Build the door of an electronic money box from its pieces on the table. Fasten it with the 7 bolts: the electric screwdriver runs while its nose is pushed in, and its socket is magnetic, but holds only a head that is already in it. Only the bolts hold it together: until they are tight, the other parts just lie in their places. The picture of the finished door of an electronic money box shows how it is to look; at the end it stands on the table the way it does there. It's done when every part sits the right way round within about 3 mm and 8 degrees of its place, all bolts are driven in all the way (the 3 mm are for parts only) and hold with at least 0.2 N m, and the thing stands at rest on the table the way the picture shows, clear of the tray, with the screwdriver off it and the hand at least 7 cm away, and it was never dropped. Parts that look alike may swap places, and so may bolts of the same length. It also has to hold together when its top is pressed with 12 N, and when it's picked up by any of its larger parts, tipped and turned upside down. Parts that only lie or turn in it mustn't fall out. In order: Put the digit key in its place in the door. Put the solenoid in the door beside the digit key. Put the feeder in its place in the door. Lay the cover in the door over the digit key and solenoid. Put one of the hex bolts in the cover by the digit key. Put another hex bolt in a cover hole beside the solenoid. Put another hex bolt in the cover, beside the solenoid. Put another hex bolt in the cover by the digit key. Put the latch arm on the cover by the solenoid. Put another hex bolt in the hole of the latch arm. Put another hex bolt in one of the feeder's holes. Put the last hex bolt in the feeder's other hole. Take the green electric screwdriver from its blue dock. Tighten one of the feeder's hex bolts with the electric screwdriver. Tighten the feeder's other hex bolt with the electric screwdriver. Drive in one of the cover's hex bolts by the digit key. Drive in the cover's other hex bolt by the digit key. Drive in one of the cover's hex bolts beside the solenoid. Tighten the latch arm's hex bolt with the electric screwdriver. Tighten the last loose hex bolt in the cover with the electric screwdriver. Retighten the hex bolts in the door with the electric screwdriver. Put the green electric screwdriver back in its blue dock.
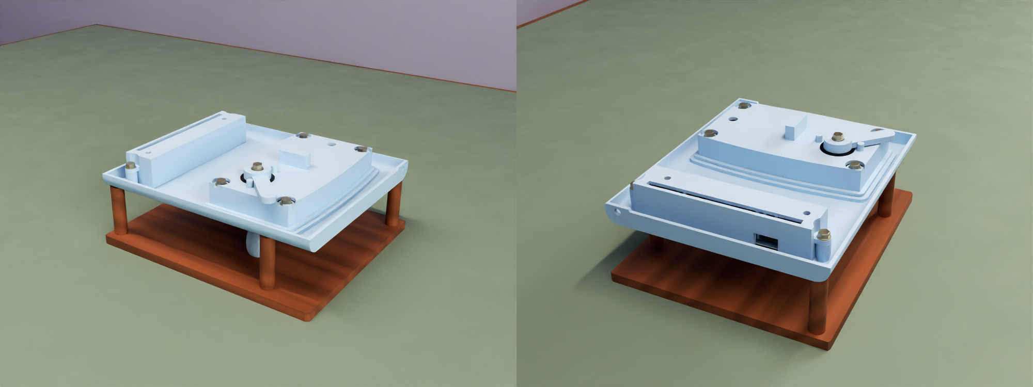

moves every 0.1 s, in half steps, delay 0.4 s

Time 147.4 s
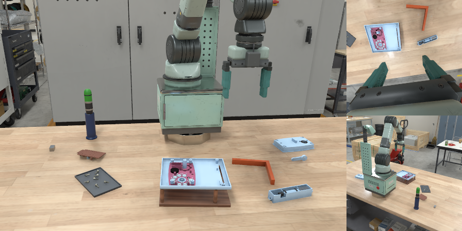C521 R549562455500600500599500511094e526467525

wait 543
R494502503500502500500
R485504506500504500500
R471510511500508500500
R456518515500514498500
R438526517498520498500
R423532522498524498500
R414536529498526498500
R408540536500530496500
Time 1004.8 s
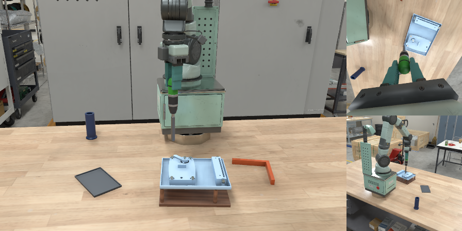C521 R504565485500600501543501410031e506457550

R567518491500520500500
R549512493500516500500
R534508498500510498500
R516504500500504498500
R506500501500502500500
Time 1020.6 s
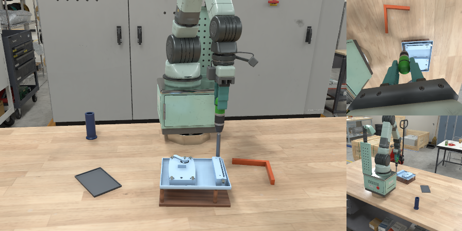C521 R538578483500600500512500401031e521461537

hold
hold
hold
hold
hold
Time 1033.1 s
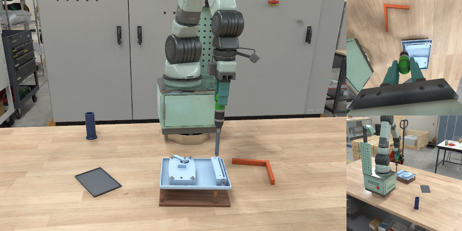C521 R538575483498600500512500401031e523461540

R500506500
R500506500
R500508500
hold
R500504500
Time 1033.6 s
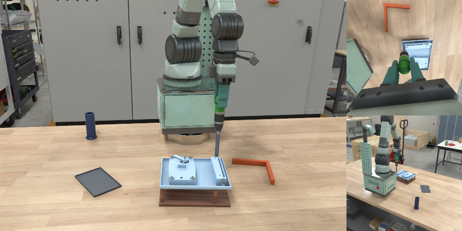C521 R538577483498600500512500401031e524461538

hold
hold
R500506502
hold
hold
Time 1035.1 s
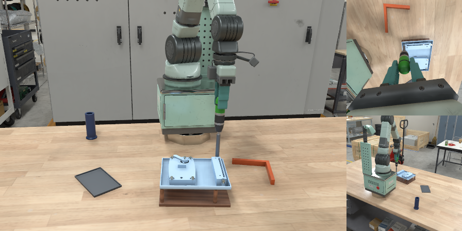C521 R538578483499600500512500401031e524461538

hold
hold
hold
hold
R498506502500500500500
hold
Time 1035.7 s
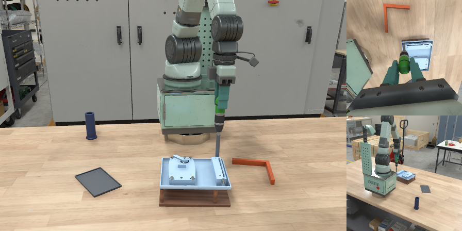C521 R538578483499600500512500401031e524461538

R498508502
hold
hold
hold
R498508500
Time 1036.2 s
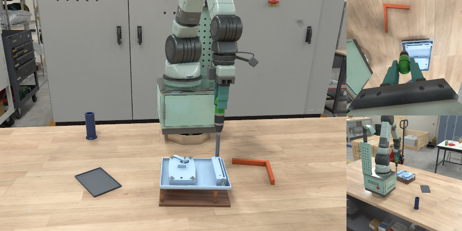C521 R538578483499600500512500401031e524461538

hold
hold
hold
R500508502
hold
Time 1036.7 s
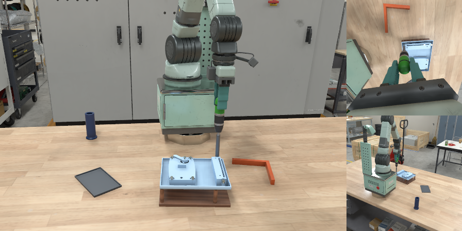C521 R538579483499600500512500401031e524461537

hold
hold
R498508500
hold
hold
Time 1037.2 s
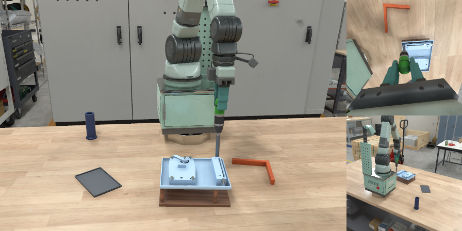C521 R538579483499600500512500401031e524462537

hold
R498508502
hold
hold
hold
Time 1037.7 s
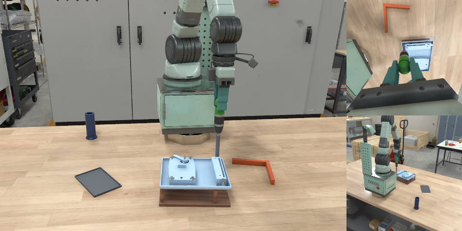C521 R538579483500600500512500401031e524462537

hold
R500508502
hold
hold
R498508500
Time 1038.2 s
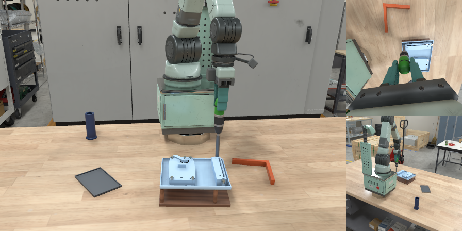C521 R538579483500600500512500401031e524462537

hold
hold
hold
hold
hold
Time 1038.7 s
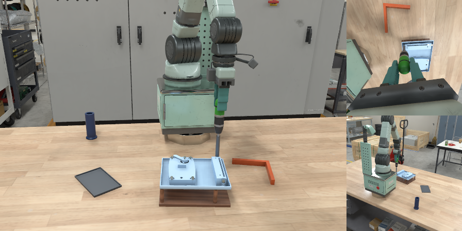C521 R538580483499600500513500401031e524462537

hold
hold
hold
hold
Re520504500
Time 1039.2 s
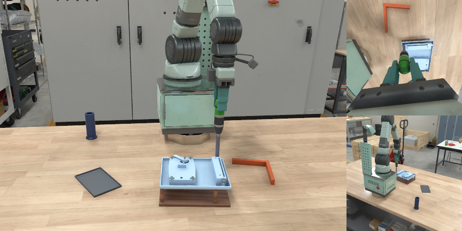C521 R538580483499600500512500401031e524462536

hold
R500508502
hold
R498506502
R498474502
R498428502
R498424500
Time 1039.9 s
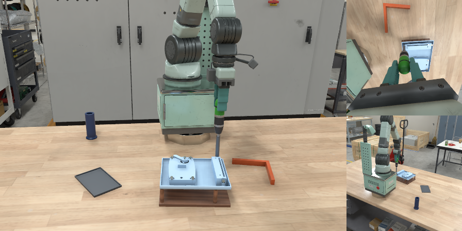C521 R538580483499600500512500401031e526462537

R500458500
hold
hold
hold
hold
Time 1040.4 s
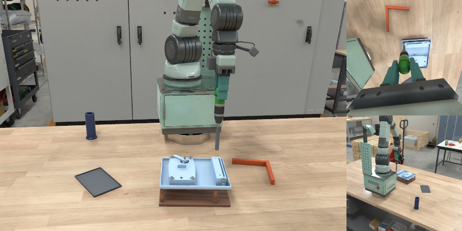C521 R538569483499600500512500401031e523459544

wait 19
R500498498
R501500490
R500502480
R498506462
R498510445
R496512427
R495512413
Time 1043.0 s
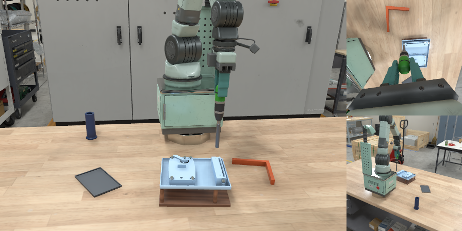C521 R538569482499600500512500401031e523459544

R496510405
R498512405
R499512417
R497510433
R495504453
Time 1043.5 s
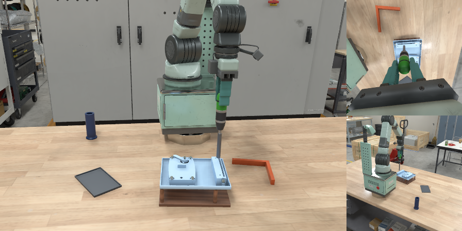C521 R537572464499600501512501401031e528466527

R495502471
R500500486
R501500494500500502500
hold
hold
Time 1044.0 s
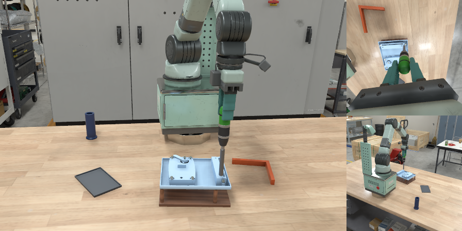C521 R536574448499600501511501401031e530473517

hold
hold
hold
hold
hold
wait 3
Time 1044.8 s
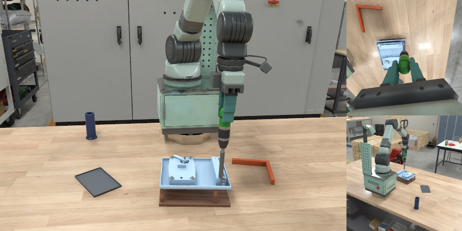C521 R536574446498600500512501401031e530474515

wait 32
R504498502
R510500503
R514500504
R512500503
hold
hold
hold
hold
hold
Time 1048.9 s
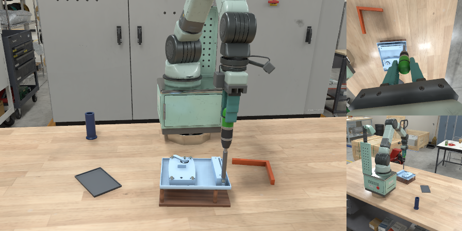C521 R538574447498600500512501401031e531474516

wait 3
R500500500
R500504498
R500508498
R500508500
R500508500
R500508500
R500508500
R500508500
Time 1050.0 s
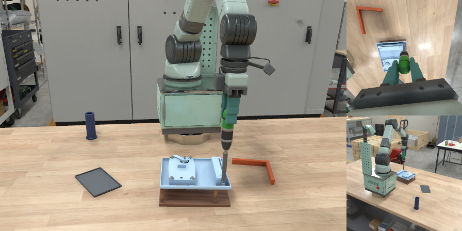C521 R538576446498600500512501401031e531475515

hold
hold
hold
hold
R500508502
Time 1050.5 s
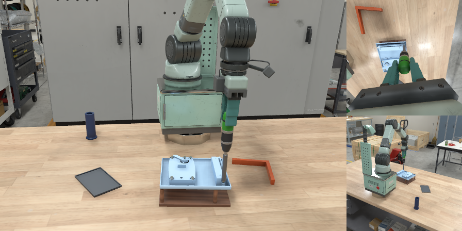C521 R538577446498600500512501401031e532475515

hold
hold
hold
R502506500
hold
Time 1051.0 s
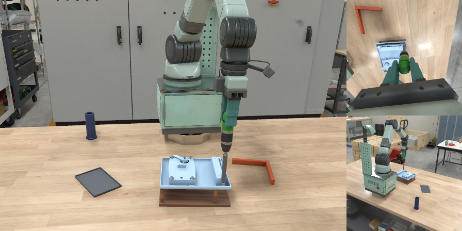C521 R538577446498600500512501401031e532475514

hold
hold
hold
R500508500
hold
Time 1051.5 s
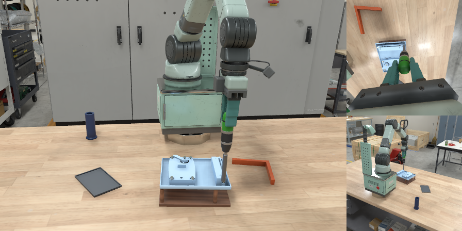C521 R538577446497600500511500401031e532475515

hold
hold
hold
hold
Re512502501
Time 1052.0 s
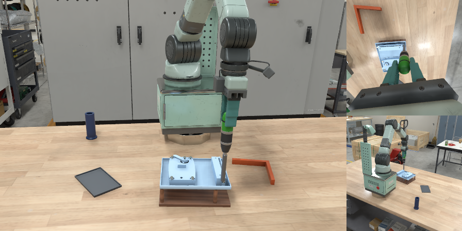C521 R538577446497600500512501401031e532475515

hold
hold
hold
hold
R498506500500500500500
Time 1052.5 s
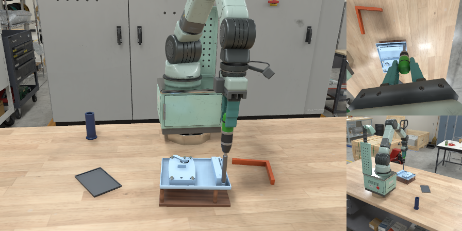C521 R538578446498600501511501401031e533476514

hold
R500508500
hold
hold
hold
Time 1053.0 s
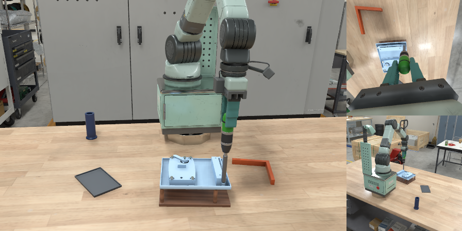C521 R538578446498600501511501401031e533476514

hold
hold
R500508500
hold
hold
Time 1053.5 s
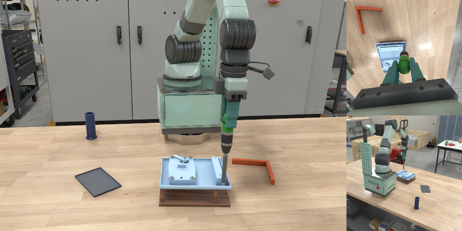C521 R538578446498600501511501401031e533476514

hold
hold
hold
hold
hold
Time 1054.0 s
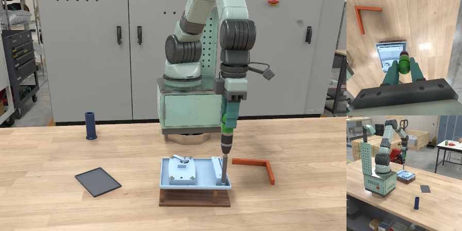C521 R538579446498600501511501401031e533476514

hold
hold
hold
hold
R500506502
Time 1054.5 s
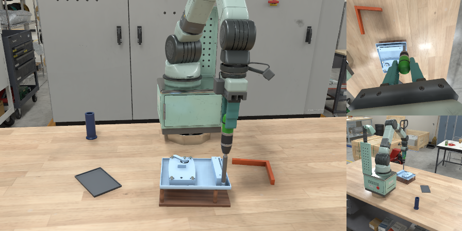C521 R538579446498600501511501401031e533476514

R500508502
R500508500
R500508500
hold
R500508502
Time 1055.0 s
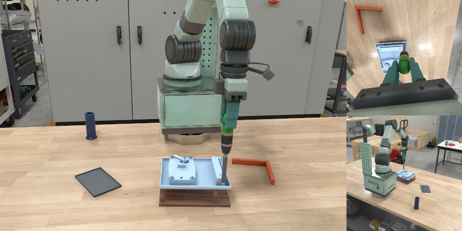C521 R538579446498600501511501401031e533476514

R500508500
hold
R500508500
hold
R500508500
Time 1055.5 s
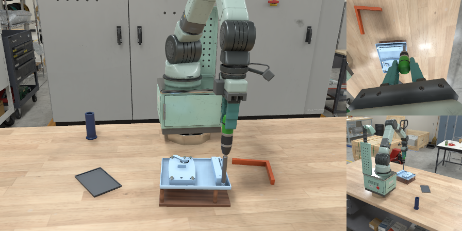C521 R538579446498600501511501401031e533476514

hold
R500508500
hold
hold
R500508500
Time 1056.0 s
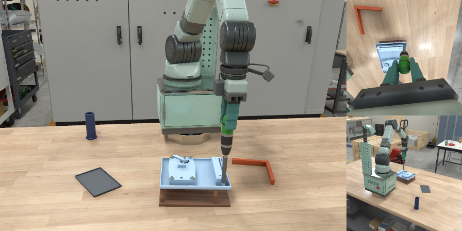C521 R538580446498600501512501401031e533477513

hold
hold
R500508502
hold
R500510500
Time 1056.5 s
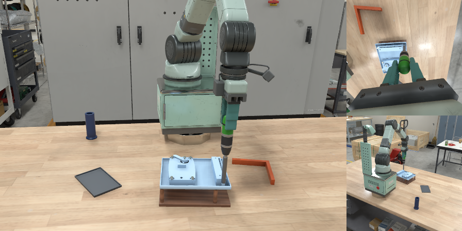C521 R538580446498600501512501401031e533477513

hold
hold
R500508502
hold
hold
hold
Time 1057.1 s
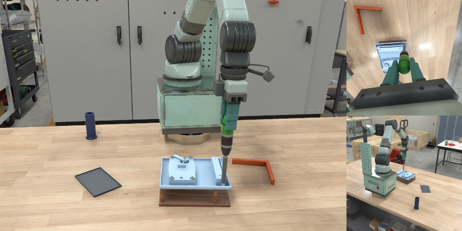C521 R538580446498600501512501401031e533477513

hold
Re514506500
hold
hold
hold
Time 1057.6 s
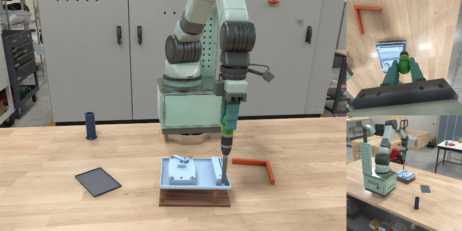C521 R538580446498600501511501401031e533477514

R500474500
R500428500
R500424498
R500458500
hold
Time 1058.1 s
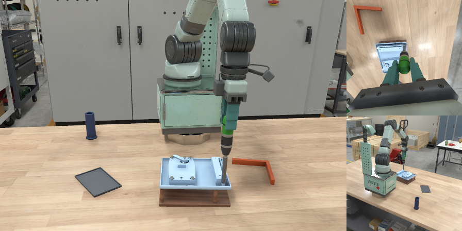C521 R538580446498600501511501401031e535476514

R500498500
hold
hold
hold
hold
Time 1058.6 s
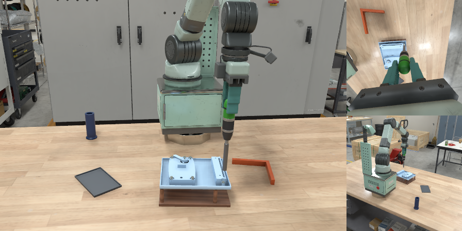C521 R538568446498600501512501401031e534473518

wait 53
R496500500
R486500500
R470502503
R453504503
R439510505
R427514508
R424516510
R432512511
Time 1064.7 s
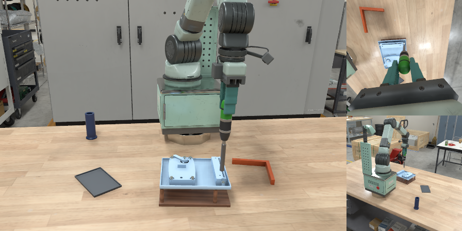C521 R536569446498600501512501401031e532473518

R451510509500500500500
R465506504
R482504502
hold
hold
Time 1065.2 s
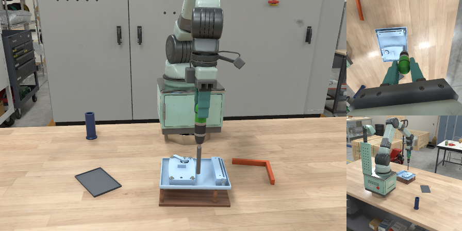C521 R518572448498600501511501401031e526472517

R500498500
hold
hold
hold
hold
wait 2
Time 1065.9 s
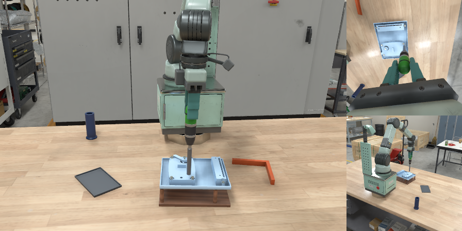C521 R513574449498600500511501401031e524472517

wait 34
R504500502
R508500503
R512498503
R512498503
R510498503
R506498501
hold
hold
hold
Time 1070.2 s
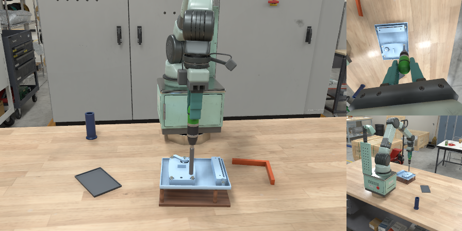C521 R515574450498600500511501401031e525472518

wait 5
R502500500
R502502498
R502506498
R500508498
R500508500
R500508500
R500506500
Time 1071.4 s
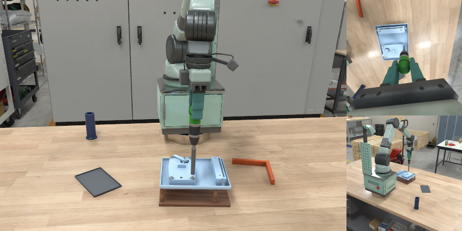C521 R516574450498600500511501401031e525472518

R500508500
hold
hold
hold
R500506502
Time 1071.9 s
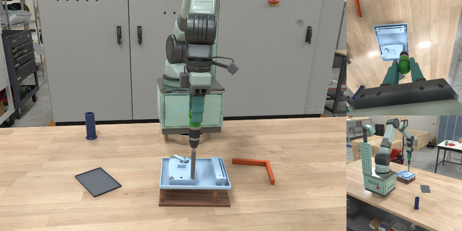C521 R516576449498600500511500401031e525472517

hold
hold
hold
hold
R500506500
